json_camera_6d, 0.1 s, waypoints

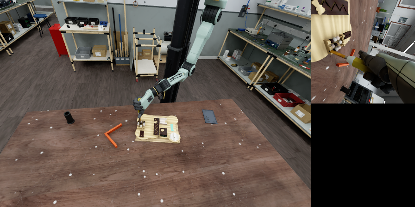R -164 13 941, -94 14 30, -11 73 -68, 0, tips 80 114 95, 28 40 85, 6 38 69, -16 37 60. Base. Camera 1592, 9 -73 -68
{"arm": {"position": [-0.164, 0.013, 0.941], "rotation": [0.317, 0.672, 0.669, -0.110, 0.726, -0.678], "gripper": 0.000, "thumb": [0.080, 0.114, 0.095], "index": [0.028, 0.040, 0.085], "middle": [0.006, 0.038, 0.069], "ring": [-0.016, 0.037, 0.060]}, "base": [0.000, 0.000, 0.000]}

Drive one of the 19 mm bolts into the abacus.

{"arm": {"position": [-0.166, 0.015, 0.944], "rotation": [0.307, 0.672, 0.674, -0.114, 0.728, -0.676], "gripper": 0.000, "thumb": [0.079, 0.114, 0.096], "index": [0.028, 0.041, 0.082], "middle": [0.006, 0.042, 0.068], "ring": [-0.016, 0.042, 0.058]}, "base": [0.000, 0.000, -0.001]}
